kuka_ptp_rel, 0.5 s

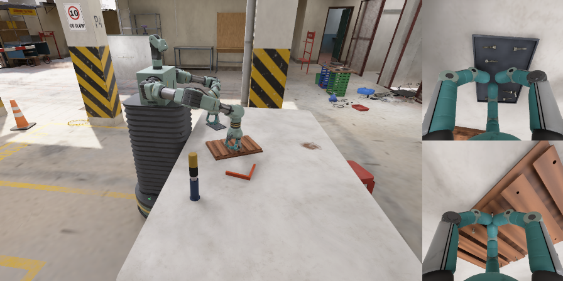R joints 96 38 -119 83 -103 77 68, 557 -274 36, 0 -1 -100, -67 74 0, 1, tips 0 -10 132, 7 4 131, -7 3 130. L joints 72 36 -90 123 -143 108 129, 381 128 17, 0 0 -100, 25 97 0, 11, tips 0 13 132, 12 -7 133, -12 -7 132. Torso joints 302. Base. Camera 585 -1430 702, -13 88 -47, 99 14 0

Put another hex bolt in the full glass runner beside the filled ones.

R: PTP_REL {A1 -0.37, A2 0.01, A3 0.00, A4 -0.25, A5 -0.05, A6 -0.29, A7 -0.07}
R: GRIP(0.0)
L: GRIP(11.7)
